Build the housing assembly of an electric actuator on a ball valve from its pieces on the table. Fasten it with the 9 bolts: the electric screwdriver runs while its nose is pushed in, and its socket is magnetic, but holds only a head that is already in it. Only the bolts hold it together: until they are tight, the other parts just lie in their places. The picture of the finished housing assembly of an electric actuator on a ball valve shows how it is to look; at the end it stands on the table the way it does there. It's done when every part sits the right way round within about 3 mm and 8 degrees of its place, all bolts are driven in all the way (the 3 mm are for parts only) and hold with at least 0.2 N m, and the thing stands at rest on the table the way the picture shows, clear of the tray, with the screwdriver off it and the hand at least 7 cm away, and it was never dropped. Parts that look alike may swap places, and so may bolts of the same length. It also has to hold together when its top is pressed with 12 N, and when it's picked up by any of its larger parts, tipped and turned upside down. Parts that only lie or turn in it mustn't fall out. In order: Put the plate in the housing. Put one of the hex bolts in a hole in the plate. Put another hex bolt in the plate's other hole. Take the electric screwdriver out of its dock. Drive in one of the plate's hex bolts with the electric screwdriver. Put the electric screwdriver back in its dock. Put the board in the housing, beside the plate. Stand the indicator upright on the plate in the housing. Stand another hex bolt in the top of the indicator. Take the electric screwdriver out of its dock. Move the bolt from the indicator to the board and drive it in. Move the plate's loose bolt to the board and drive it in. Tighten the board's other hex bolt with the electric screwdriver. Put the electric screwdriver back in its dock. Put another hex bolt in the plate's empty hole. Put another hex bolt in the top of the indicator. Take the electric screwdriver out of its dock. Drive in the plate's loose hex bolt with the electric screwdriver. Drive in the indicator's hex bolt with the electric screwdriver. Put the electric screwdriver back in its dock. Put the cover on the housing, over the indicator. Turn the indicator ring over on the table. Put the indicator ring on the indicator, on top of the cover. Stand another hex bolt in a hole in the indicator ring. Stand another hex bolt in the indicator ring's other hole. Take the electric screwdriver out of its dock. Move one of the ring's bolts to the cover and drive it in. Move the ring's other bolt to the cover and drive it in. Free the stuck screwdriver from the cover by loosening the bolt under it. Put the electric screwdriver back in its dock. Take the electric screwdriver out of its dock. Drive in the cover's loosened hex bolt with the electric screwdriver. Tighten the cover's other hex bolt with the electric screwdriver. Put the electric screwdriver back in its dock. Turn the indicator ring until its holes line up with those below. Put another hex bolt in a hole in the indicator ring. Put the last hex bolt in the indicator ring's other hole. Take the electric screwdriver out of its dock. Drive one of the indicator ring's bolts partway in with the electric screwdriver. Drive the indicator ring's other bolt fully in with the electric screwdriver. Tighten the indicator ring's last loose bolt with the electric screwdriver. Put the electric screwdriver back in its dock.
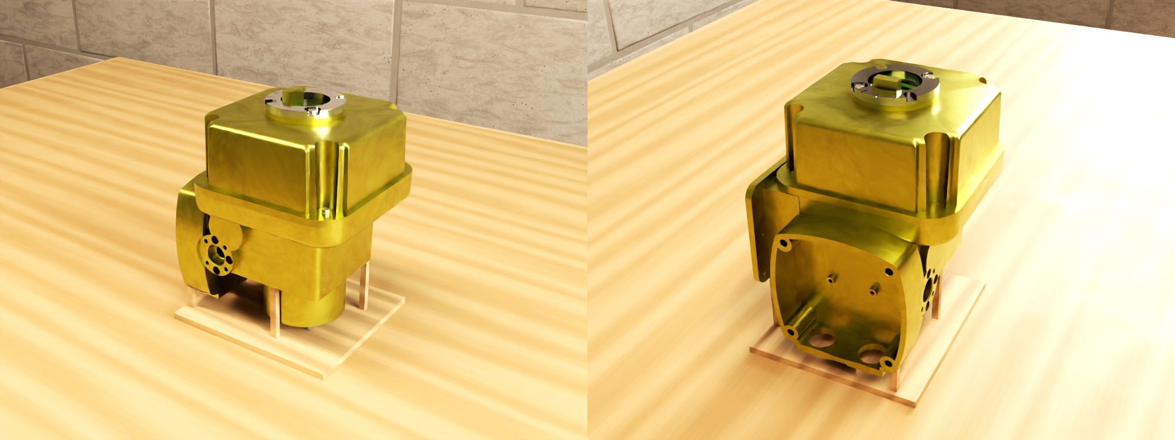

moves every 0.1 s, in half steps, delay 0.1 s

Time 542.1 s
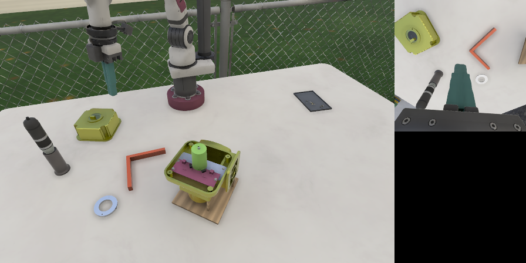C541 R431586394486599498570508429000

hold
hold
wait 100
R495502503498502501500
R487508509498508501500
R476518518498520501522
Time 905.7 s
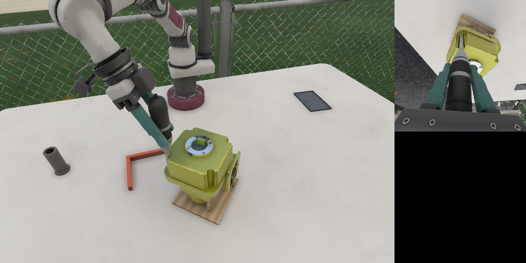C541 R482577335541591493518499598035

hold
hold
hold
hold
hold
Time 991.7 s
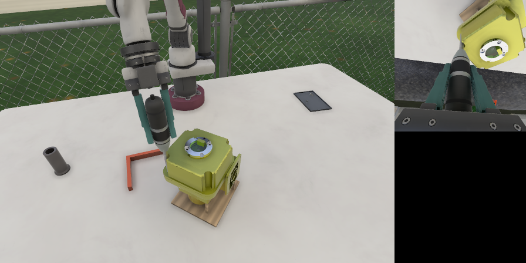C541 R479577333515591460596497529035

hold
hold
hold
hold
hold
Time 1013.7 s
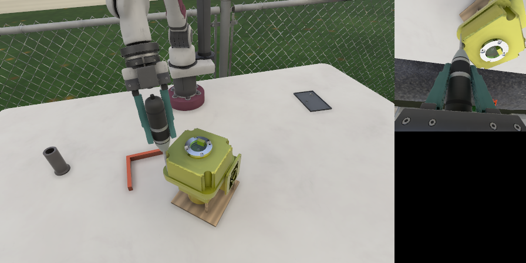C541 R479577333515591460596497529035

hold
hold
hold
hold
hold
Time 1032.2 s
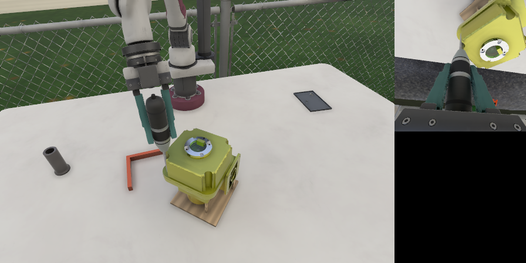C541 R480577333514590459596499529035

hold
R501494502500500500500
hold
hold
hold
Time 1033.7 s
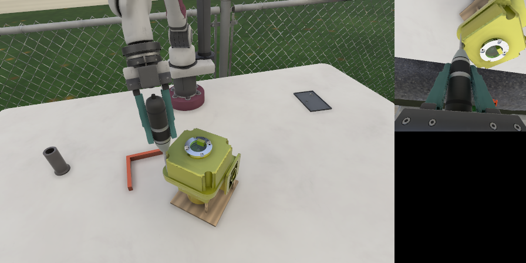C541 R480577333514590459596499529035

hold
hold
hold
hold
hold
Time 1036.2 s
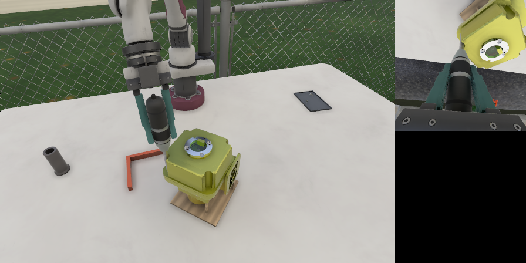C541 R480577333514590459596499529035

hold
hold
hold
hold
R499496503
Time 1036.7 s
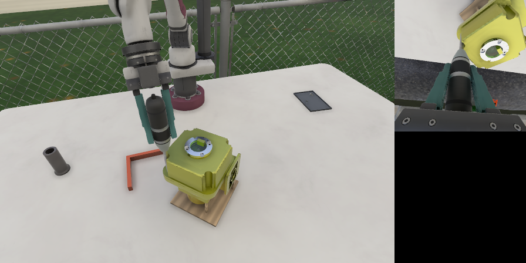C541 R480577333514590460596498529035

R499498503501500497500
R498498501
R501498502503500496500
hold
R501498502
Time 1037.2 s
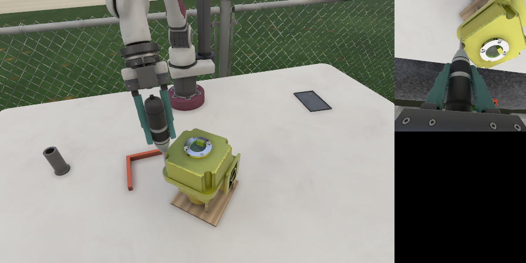C541 R479577333515590460596497529035

hold
hold
hold
hold
hold
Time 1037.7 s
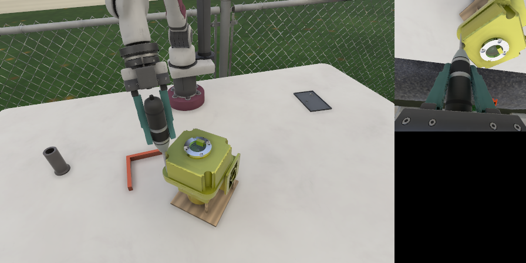C541 R479577333515590460596497529035

hold
hold
hold
R501498502501498497523
hold
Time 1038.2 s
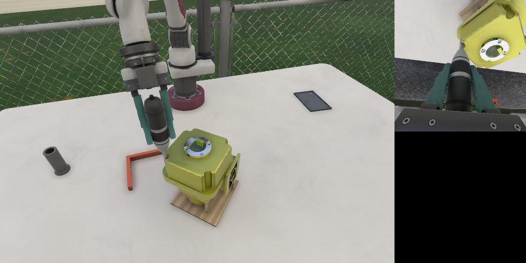C541 R479577333515590460596497529035

hold
R501502502
hold
R501504502502500499500
hold
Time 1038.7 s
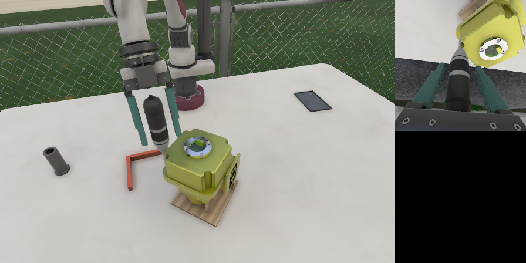C541 R479577333516590460595496530058

hold
hold
hold
hold
hold
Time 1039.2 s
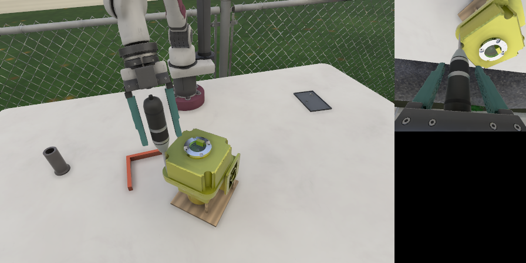C541 R479577333516590460595496530058

hold
hold
R498500501
R497500504
R498498508
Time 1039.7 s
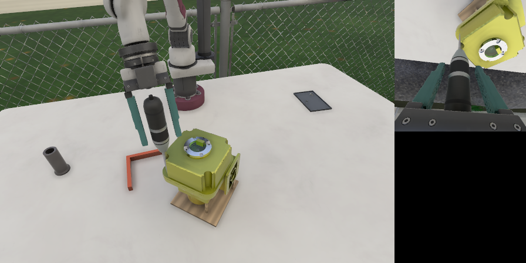C541 R479577333516590460595496530058

R498498513
R495500516
R494500522
R493498524
R493496524
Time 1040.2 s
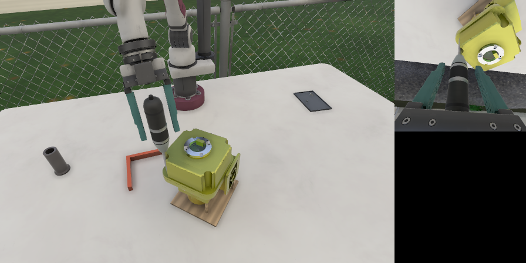C541 R478576338516590460595496530058

R491496525
R491496525
R493498524
R494498522
R494498519
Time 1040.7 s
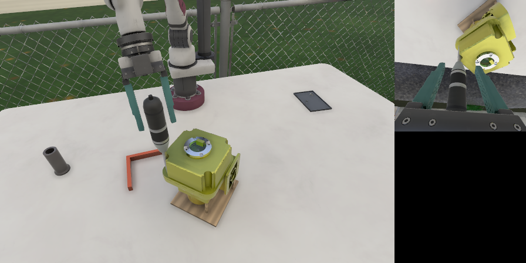C541 R476576344516590460595496529058

R496498514
hold
R499500503
hold
hold
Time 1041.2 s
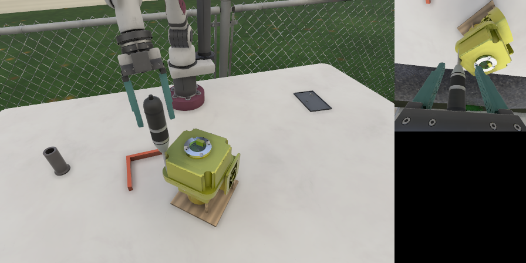C541 R475575346516590460595496529058

hold
hold
hold
hold
hold
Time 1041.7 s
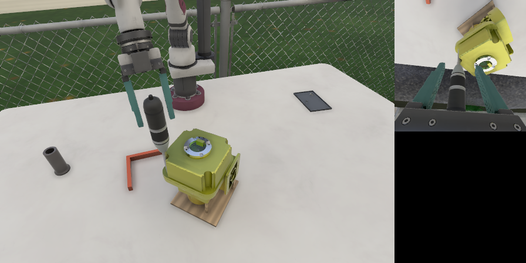C541 R475575346516590460595496529058

hold
hold
hold
hold
hold
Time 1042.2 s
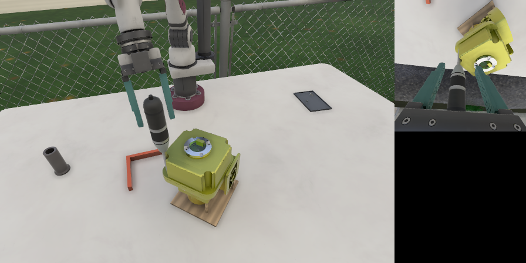C541 R475575346516590460595496529058

hold
hold
hold
hold
hold
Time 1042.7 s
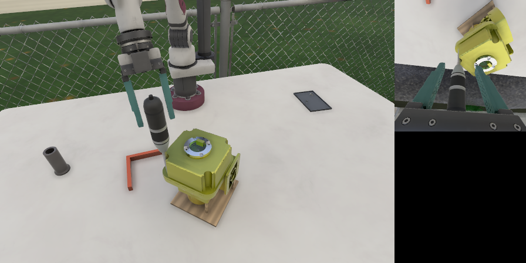C541 R475575346516590460595496529058

hold
hold
hold
hold
hold
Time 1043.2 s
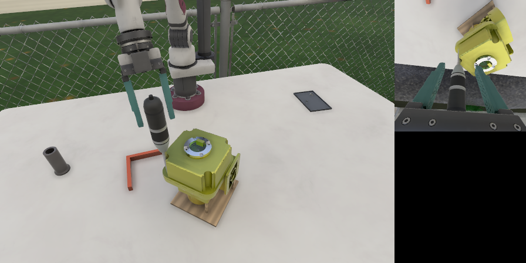C541 R475575346516590460595496529058

hold
hold
hold
hold
hold
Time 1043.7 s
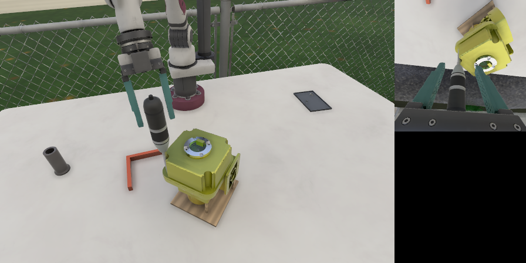C541 R475575346516590460595496529058

hold
hold
hold
hold
hold
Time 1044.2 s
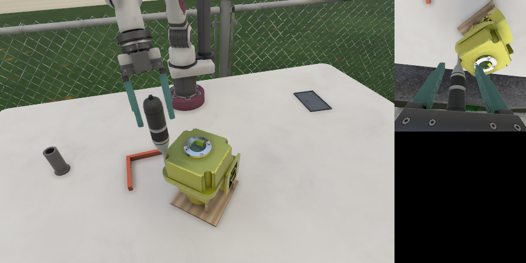C541 R475575346516590460595496529058

hold
hold
hold
hold
hold
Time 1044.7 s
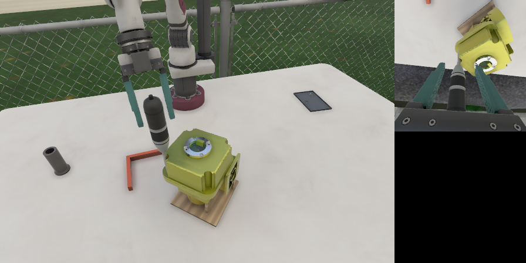C541 R475575346516590460595496529058

hold
hold
hold
hold
hold
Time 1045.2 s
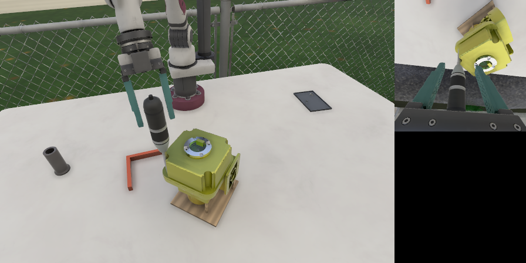C541 R475575346516590460595496529058

hold
hold
hold
hold
hold
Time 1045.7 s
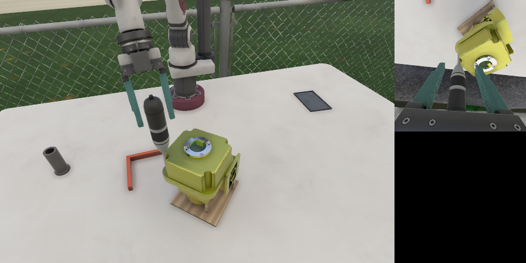C541 R475575346516590460595496529058

hold
hold
hold
R499498503
R498498508
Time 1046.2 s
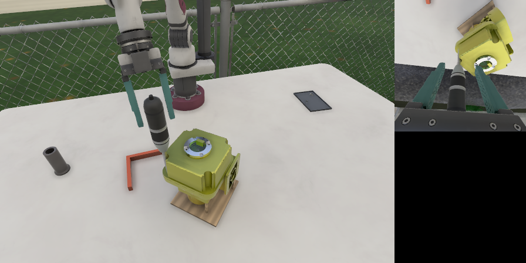C541 R475575346516590460595496530058

R496500518501502497500
R495502525503504494466
R496504527508510485500
R500506525515516474500
R504504520522524461500
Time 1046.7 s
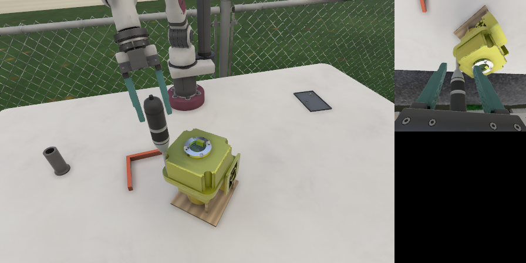C541 R474576352524590464596484522037

R507502517526532452500
R511500517530536445500
R512498518530538443500
R510494519530538443500
R510492519530540443500
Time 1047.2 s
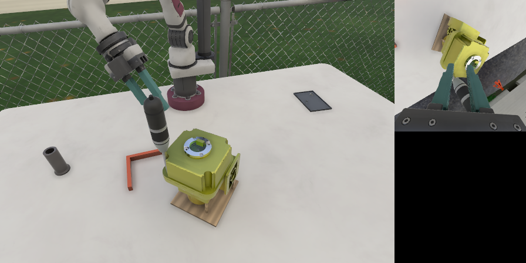C541 R477575357555579473578440483024

R511488521530540443500
R511486524530540445500
R510482522530542445500
R509482520530542445500
R505482518528542446500
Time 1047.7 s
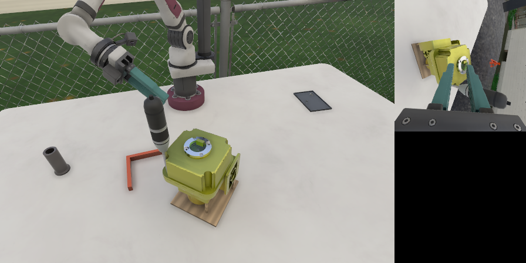C541 R479571362578553465527422443024

R504484516528544446500
R501490511526546447500
R501496506526546447500
R499502498524546448500
R495510491524548448500
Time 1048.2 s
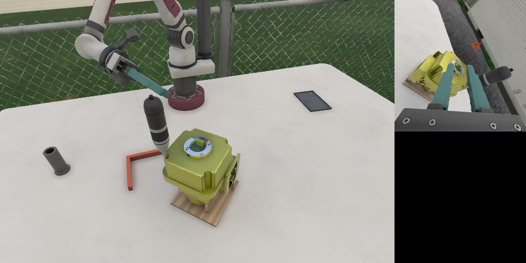C541 R479569364577525441464440428024

R491520480523550449500
R489530467521550450500
R488542457520552453500
R486554449518554454500
R487556446517552459500
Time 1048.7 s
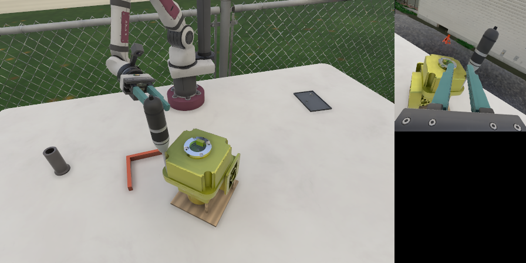C541 R476578355550508414416481449024

R489554447514544467500
R492542452509532479500
R499528460505520488500
R503514469504510495500
R507504476
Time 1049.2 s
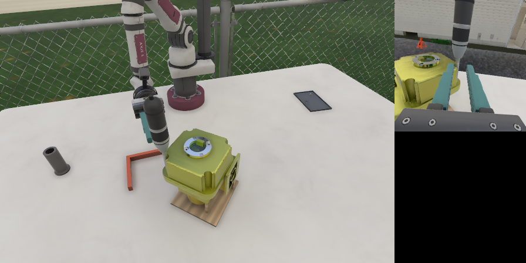C541 R474588344528508404404501472024

R507500483
R504500491
hold
hold
hold
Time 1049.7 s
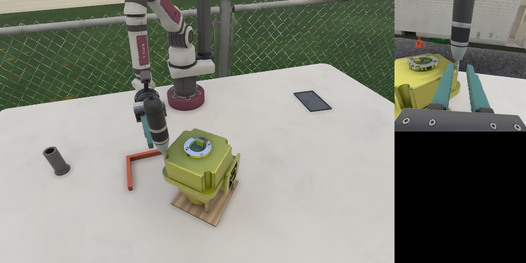C541 R475588342528509404404501472024

hold
hold
hold
hold
hold
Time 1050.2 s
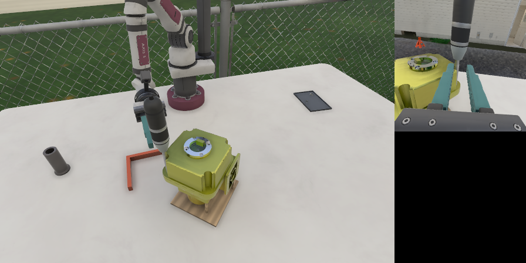C541 R475588342528509404404501472024

hold
hold
hold
hold
hold
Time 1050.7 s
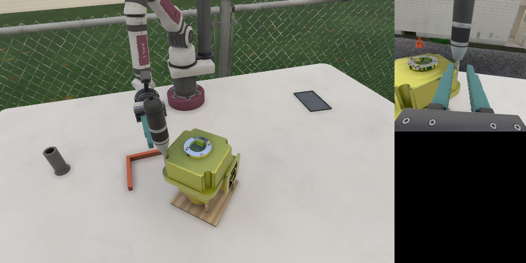C541 R475588342528509404404500472024

hold
hold
hold
hold
hold
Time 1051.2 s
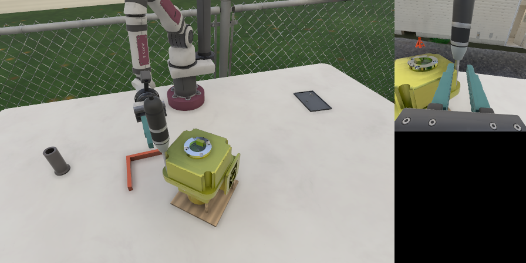C541 R475588342528509404404500472024

hold
hold
hold
hold
hold
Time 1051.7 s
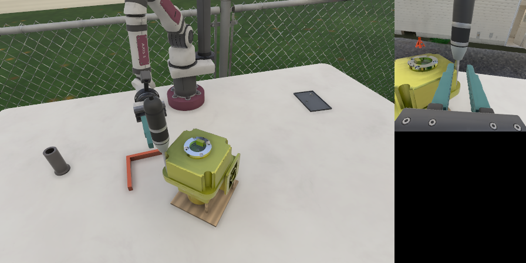C541 R475588342528509404404500472024

hold
hold
hold
hold
hold
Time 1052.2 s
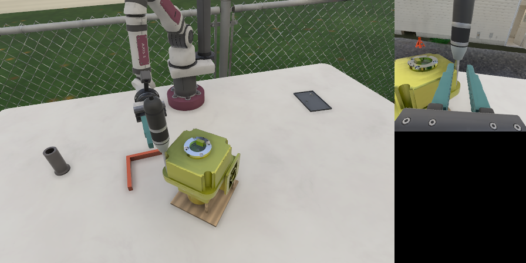C541 R475588342528509404404500472024

hold
hold
hold
hold
hold
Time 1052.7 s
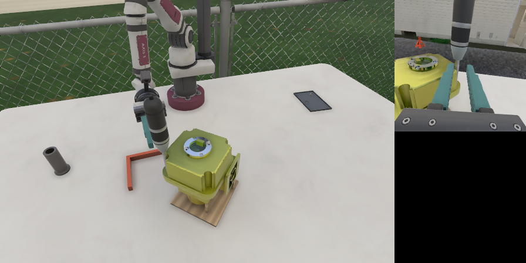C541 R475588342528509404404500472024

hold
hold
hold
hold
hold
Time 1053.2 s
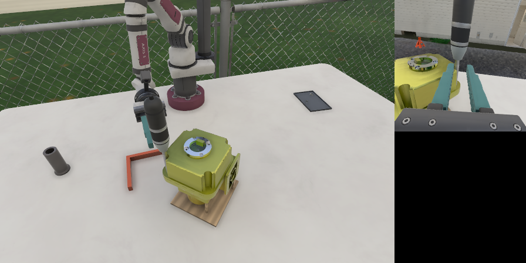C541 R475588342528509404404500472024

hold
hold
hold
hold
hold
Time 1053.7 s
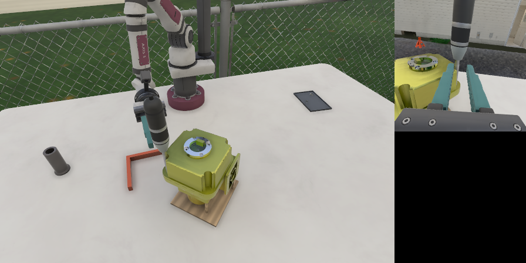C541 R475588342528509404404500472024

hold
hold
hold
hold
hold
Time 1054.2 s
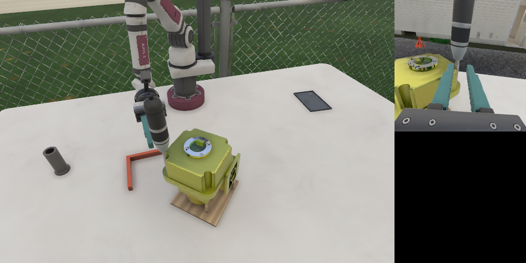C541 R475588342528509404404500472024

hold
hold
R502500499
R503500496
R504502495
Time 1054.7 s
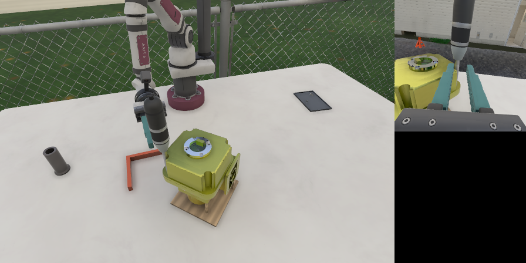C541 R475588341528509404404501472024

R504502495
R505502493
R506502490
R508502489
R509500491
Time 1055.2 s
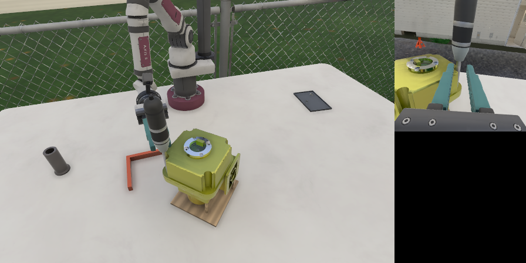C541 R477588339528509404404501472024

R505500493
R502500495
R501500497
hold
hold
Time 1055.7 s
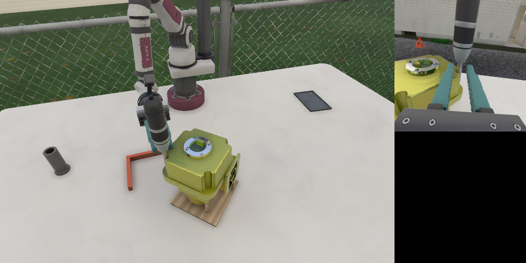C541 R478588338528509404404501472024

hold
hold
hold
hold
hold
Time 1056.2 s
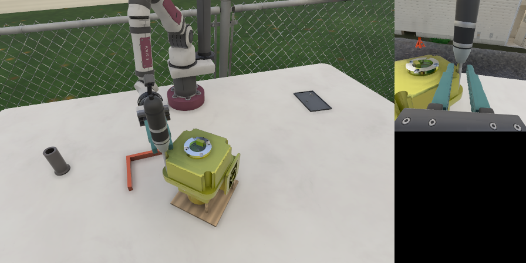C541 R478588338528509404404501472024

hold
hold
R501500497
R503500496
R503502494
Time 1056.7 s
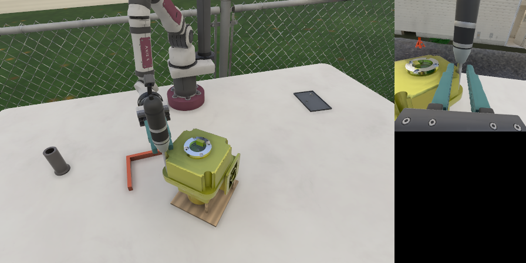C541 R478588337528509404404501472024

R502502492
R503502489
R503500489
R503500489
R501500490
